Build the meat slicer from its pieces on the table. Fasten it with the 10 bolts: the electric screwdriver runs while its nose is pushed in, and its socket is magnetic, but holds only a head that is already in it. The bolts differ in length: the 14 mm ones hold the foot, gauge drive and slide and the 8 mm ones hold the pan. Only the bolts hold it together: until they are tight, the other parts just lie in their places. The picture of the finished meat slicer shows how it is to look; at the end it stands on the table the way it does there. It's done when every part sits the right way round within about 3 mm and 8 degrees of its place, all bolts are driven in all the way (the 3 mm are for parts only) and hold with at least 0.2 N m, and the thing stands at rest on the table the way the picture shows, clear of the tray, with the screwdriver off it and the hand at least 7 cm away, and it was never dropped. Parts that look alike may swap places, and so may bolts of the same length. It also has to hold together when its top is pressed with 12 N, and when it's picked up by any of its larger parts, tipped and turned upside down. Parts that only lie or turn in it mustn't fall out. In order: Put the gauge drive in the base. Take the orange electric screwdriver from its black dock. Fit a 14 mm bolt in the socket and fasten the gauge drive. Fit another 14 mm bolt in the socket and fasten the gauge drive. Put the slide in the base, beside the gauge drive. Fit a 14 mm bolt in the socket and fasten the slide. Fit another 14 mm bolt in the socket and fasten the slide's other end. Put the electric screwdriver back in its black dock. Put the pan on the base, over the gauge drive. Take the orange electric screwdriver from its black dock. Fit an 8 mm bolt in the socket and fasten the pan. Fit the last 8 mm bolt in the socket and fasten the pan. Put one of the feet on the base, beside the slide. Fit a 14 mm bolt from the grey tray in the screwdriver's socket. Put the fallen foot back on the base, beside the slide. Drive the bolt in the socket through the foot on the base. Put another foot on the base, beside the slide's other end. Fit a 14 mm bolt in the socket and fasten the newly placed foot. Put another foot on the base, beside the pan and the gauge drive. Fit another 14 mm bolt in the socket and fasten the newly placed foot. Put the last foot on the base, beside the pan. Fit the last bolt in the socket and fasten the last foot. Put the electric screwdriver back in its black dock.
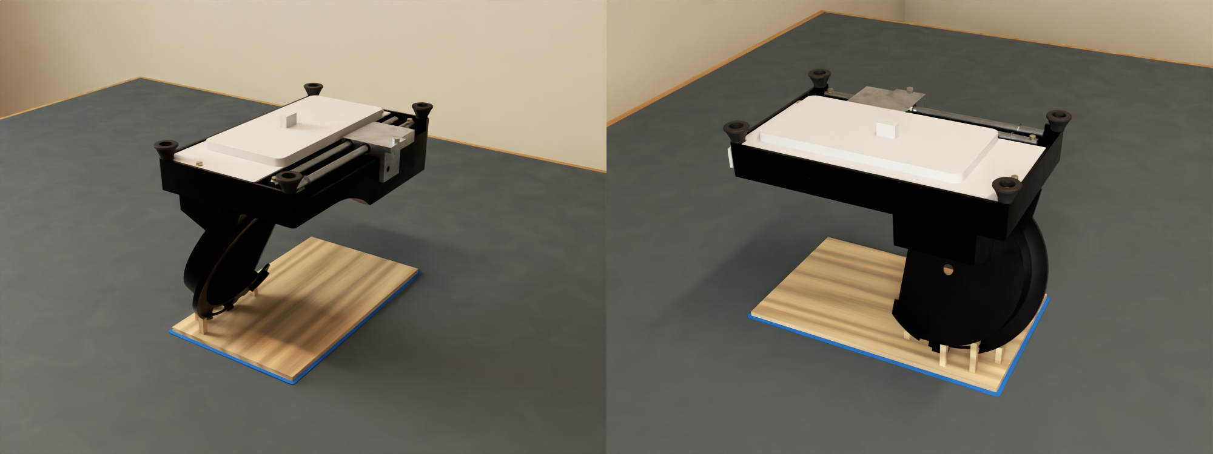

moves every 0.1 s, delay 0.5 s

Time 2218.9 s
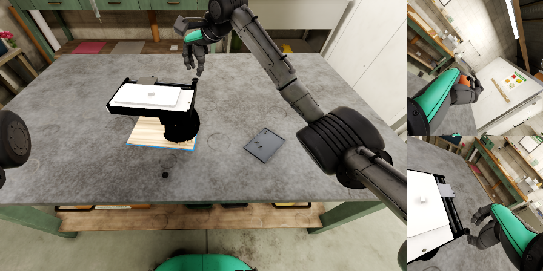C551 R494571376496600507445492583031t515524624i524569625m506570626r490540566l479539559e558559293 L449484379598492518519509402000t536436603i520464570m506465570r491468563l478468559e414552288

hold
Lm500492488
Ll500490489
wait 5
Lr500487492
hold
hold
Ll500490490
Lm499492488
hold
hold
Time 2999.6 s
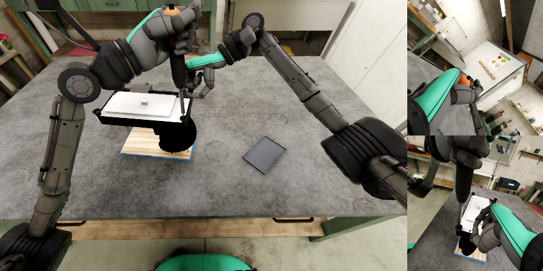C551 R492574341472588461405480522000t517541606i520552607m507545564r490542558l479541552e570563290 L503524328599489496498513401000t536436603i520463569m505465568r491467563l478468558e422595256

hold
hold
hold
Lr500488492
hold
hold
Lm500491492
Ll500493492
hold
hold
hold
Lr500488492
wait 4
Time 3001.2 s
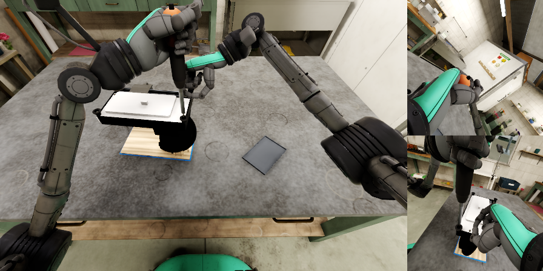C551 R492574341472588461405480522000t517541606i520552607m507545564r490542558l479541552e570563290 L503524328599489496498513401000t536436603i520463569m505465568r491468562l478467559e422595256

hold
hold
hold
Lr500487493
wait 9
Li501491486
Lr500487493
hold
hold
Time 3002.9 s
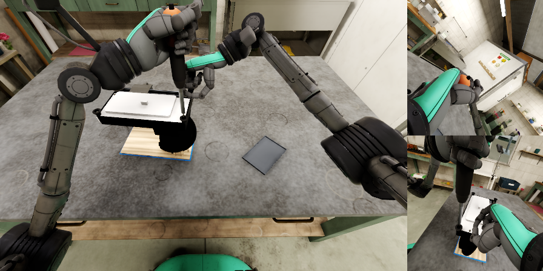C551 R492574341472588461405480522000t517541606i520552607m507545564r490542558l479541552e570563290 L503524328599489496498513401000t536436603i520463569m505465568r491468562l478467559e422595256

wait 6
Lr499487494
hold
hold
hold
Lr500488492
hold
hold
hold
hold
Ll500493491
hold
Lr500488492
hold
hold
hold
hold
hold
Lr500488491
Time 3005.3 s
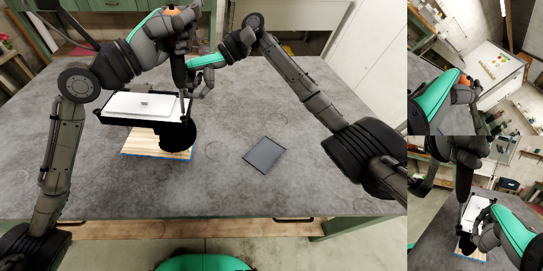C551 R492574341472588461405480522000t517541606i520552607m507545564r490542558l479541552e570563290 L503524328599489496498513401000t536436603i520463569m505465568r491467563l478467559e422595256

Lm500491491
hold
hold
hold
hold
Lm500491492r500488493
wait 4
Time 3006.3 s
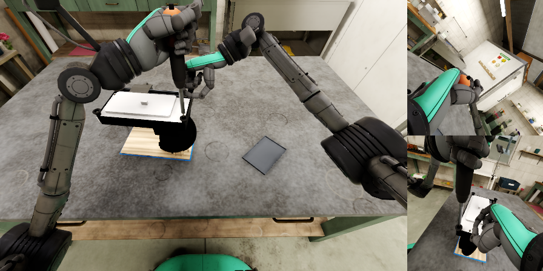C551 R492574341472588461405480522000t517541606i520552607m507545564r490542558l479541552e570563290 L503524328599489496498513401000t536436603i520463569m506465568r491468562l478468559e422595256

hold
hold
Lr500487493
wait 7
Lm499491492
hold
Ll501493491
hold
hold
Lm500491492
Ll500493491
hold
hold
hold
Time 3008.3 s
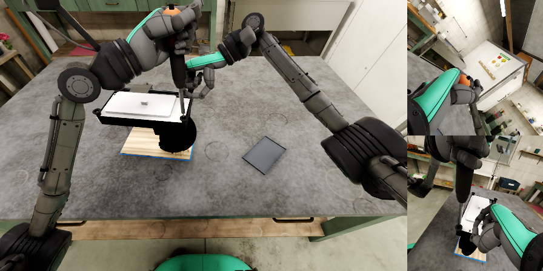C551 R492574341472588461405480522000t517541606i520552607m507545564r490542558l479541552e570563290 L503524328599489496498513401000t536436603i520463569m505465568r491468562l479467559e422595256

hold
hold
hold
Lr500487494
hold
hold
Ll500493492
Lr500488492
hold
Lm500491492
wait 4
Lr500488492
hold
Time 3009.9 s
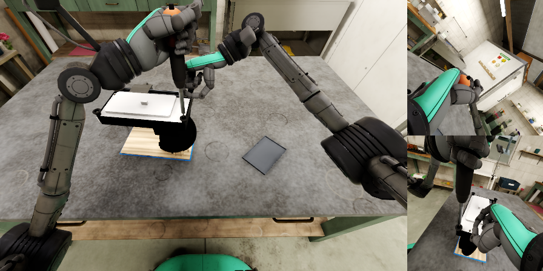C551 R492574341472588461405480522000t517541606i520552607m507545564r490542558l479541552e570563290 L503524328599489496498513401000t536436603i520463569m505465569r491467563l478467559e422595256

hold
hold
hold
Lr500488491l500493491
hold
hold
Li502491486
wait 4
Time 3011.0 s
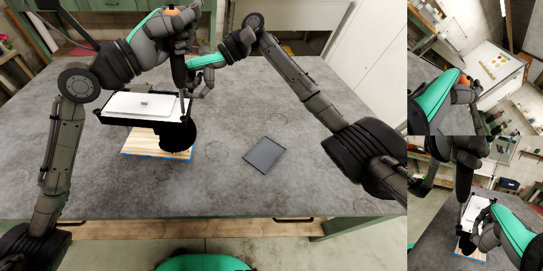C551 R492574341472588461405480522000t517541606i520552607m507545564r490542558l479541552e570563290 L503524328599489496498513401000t536436603i520463569m505465568r491468562l478468559e422595256

Lr500488493
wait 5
Li501491486
hold
Lr500487493
hold
hold
hold
hold
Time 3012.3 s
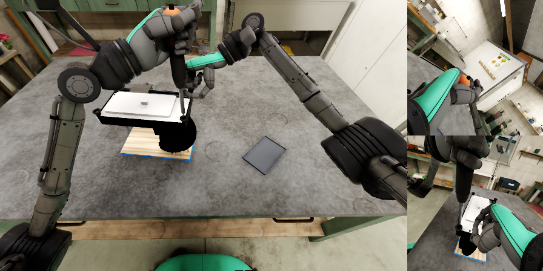C551 R492574341472588461405480522000t517541606i520552607m507545564r490542558l479541552e570563290 L503524328599489496498513401000t536436603i520463569m505465569r491468562l478467559e422595256

hold
hold
hold
hold
hold
Lm500491491
hold
hold
hold
hold
hold
hold
Lm500491492
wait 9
Lr499487494
hold
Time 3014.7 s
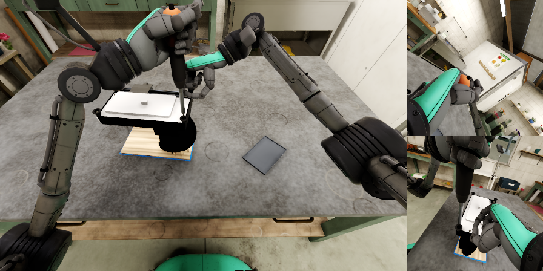C551 R492574341472588461405480522000t517541606i520552607m507545564r490542558l479541552e570563290 L503524328599489496498513401000t536436603i520463569m506465568r491468562l478467559e422595256

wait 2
Lr500488492
L500500499
L500503500
L500504500m499491492
L500505500
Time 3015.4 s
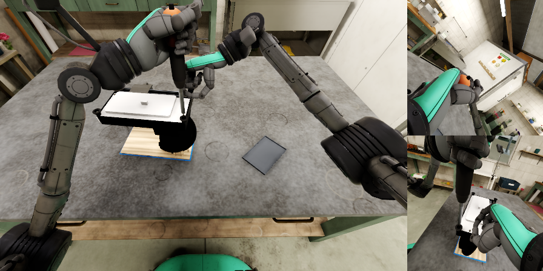C551 R492574341472588461405480522000t517541606i520552607m507545564r490542558l479541552e570563290 L503524328599489496498513401000t536436603i520463569m506465568r490467564l478467559e422595256

L500504499
hold
Lr500488492
Lm500491492
hold
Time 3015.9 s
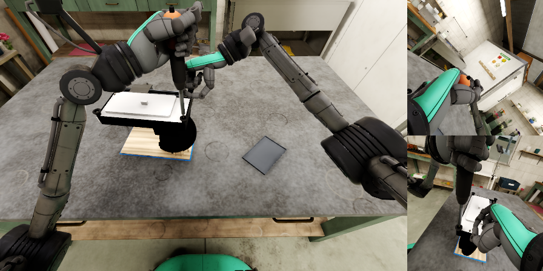C551 R492574341472588461405480522000t517541606i520552607m507545564r490542558l479541552e570563290 L503525328599489496498513401000t536436603i520463569m505465568r491467563l478467559e422595255

hold
hold
hold
Lr501488491
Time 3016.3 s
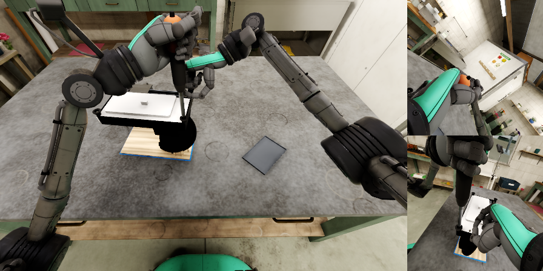C551 R492574341472588461405480522000t517541606i520552607m507545564r490542558l479541552e570563290 L503526328599489496498513401000t536436603i520463569m505465568r491467563l478467559e422595254

hold
Li501491486
Lr500488492
hold
Lm500491492
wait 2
Lr500488493
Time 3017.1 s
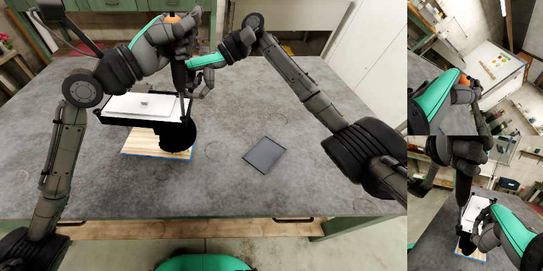C551 R492574341472588461405480522000t517541606i520552607m507545564r490542558l479541552e570563290 L503526328599489496498513401000t536436603i520463569m505465568r491468562l478468559e422595254

hold
hold
hold
hold
hold
Lr499488493
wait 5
L500500499
L500501499
L500501499
L500501499r500487493
L500501499l500493492
hold
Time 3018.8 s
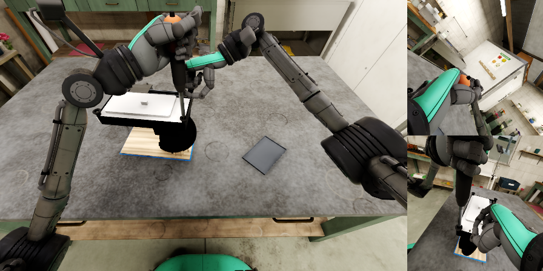C551 R492574341472588461405480522000t517541606i520552607m507545564r490542558l479541552e570563290 L503526328599489496498513401000t536436603i520463569m505465568r491468562l478467559e422595254

hold
hold
hold
hold
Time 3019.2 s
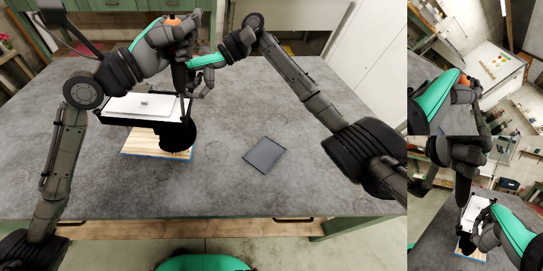C551 R492574341472588461405480522000t517541606i520552607m507545564r490542558l479541552e570563290 L503527328599489496498513401000t536436603i520463569m505465568r491468563l478467559e421596253

hold
hold
Ll500493491
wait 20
L499499499
hold
hold
hold
L500500500
L500501500
L500502499
L500502499
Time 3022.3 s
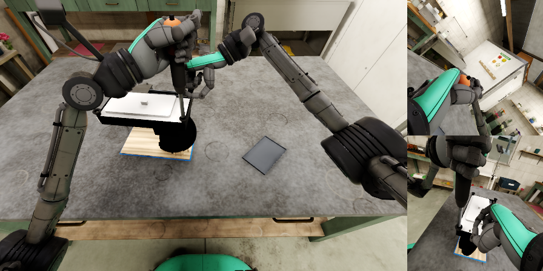C551 R492574341472588461405480522000t517541606i520552607m507545564r490542558l479541552e571563290 L503527328599489496498513401000t536436603i520463569m505465569r491468563l478467559e421596253

L500501499
L500501499
L500501499m500491491
L500501500
L500502500
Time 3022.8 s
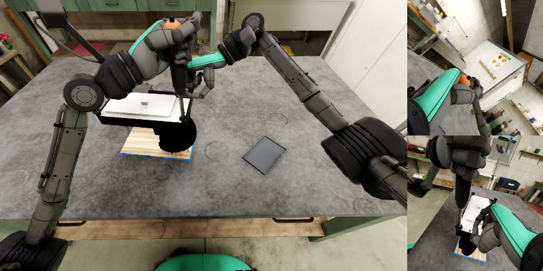C551 R492574341472588461405480522000t517541606i520552607m507545564r490542558l479541552e570563290 L502528328599489496498513401000t536436603i520463569m505465569r491468563l478467559e421596252

Ll500493490
hold
hold
hold
hold
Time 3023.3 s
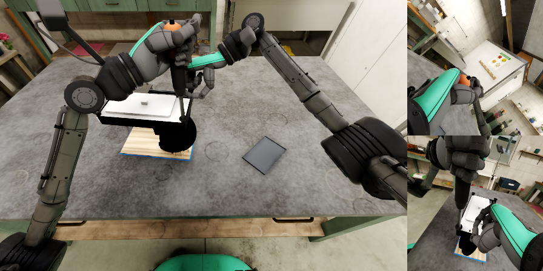C551 R492574341472588461405480522000t517541606i520552607m507545564r490542558l479541552e570563290 L502529328599489496497513401000t536436603i520463569m506465568r491468563l478467559e421596252

Ll500493491
hold
hold
hold
Lr501488492
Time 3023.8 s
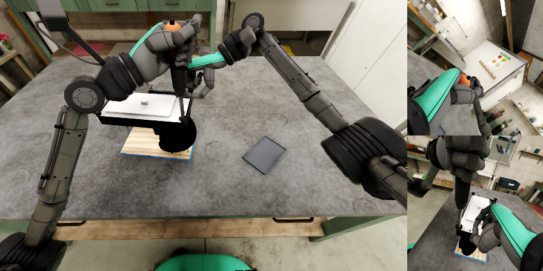C551 R492574341472588461405480522000t517541606i520552607m507545564r490542558l479541552e570563290 L502529327599489496497513401000t536436603i520463569m506465568r491467563l478468558e421596252

Lm499491492
hold
hold
Lm500491492
hold
Lr500488491
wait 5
Lr499488493
hold
Ll501492492
hold
hold
L500500500l500493491
L500499500
L499498501
L498498501i502492485
L498498500
L499498499
hold
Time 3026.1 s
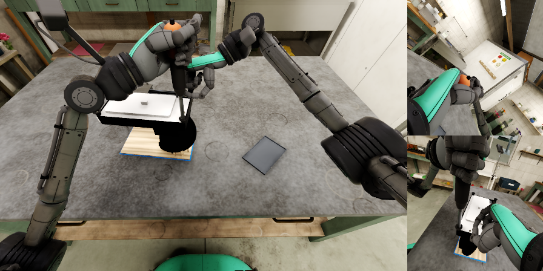C551 R492574341472588461405480522000t517541606i520552607m507545564r490542558l479541552e570563290 L503529327599489496497513401000t536436603i520463569m505465568r491468562l479467559e421596252

Lr500487493l500493492
Li501491486
L500500500
L500501500
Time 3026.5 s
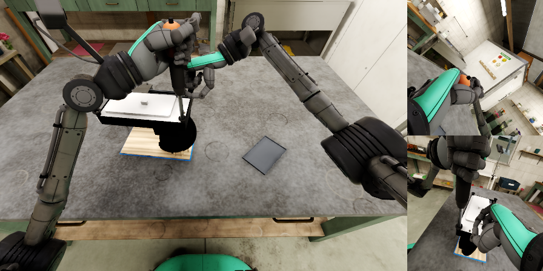C551 R492574341472588461405480522000t517541606i520552607m507545564r490542558l479541552e571563290 L502529328599489496497513401000t536436603i520463569m505465568r491468562l478467559e420596252

L500502500
hold
hold
L500501500
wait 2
